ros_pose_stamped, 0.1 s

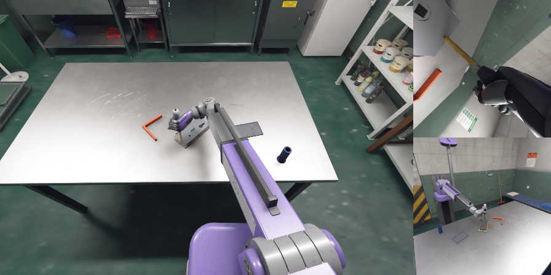R 628 379 157, 19 98 -10, -97 17 -17, 0, tips 36 65 102, 19 31 74, 5 29 74, -8 26 69, -20 27 69. Base. Head 1 55. Camera 28 173 894, 57 1 -82, 2 -100 0
pose: {position: {x: 0.6281, y: 0.3788, z: 0.1566}, orientation: {x: -0.519, y: 0.530, z: 0.379, w: 0.553}}
gripper: {position: 0.0000}
thumb: {thumb_x: 0.0360, thumb_y: 0.0651, thumb_z: 0.1022}
index: {index_x: 0.0191, index_y: 0.0315, index_z: 0.0736}
middle: {middle_x: 0.0054, middle_y: 0.0289, middle_z: 0.0739}
ring: {ring_x: -0.0083, ring_y: 0.0260, ring_z: 0.0686}
little: {little_x: -0.0202, little_y: 0.0271, little_z: 0.0694}
base: {forward: 0.0000, left: 0.0000, turn_left: 0.000}
head: {pan: 0.017, tilt: 0.960}

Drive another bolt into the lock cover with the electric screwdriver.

pose: {position: {x: 0.6279, y: 0.3790, z: 0.1546}, orientation: {x: -0.518, y: 0.529, z: 0.380, w: 0.554}}
thumb: {thumb_x: 0.0340, thumb_y: 0.0703, thumb_z: 0.0993}
index: {index_x: 0.0201, index_y: 0.0305, index_z: 0.0646}
middle: {middle_x: 0.0060, middle_y: 0.0289, middle_z: 0.0738}
ring: {ring_x: -0.0083, ring_y: 0.0280, ring_z: 0.0516}
little: {little_x: -0.0181, little_y: 0.0272, little_z: 0.0504}
base: {forward: 0.0000, left: 0.0001, turn_left: 0.000}
head: {pan: 0.016, tilt: 0.960}
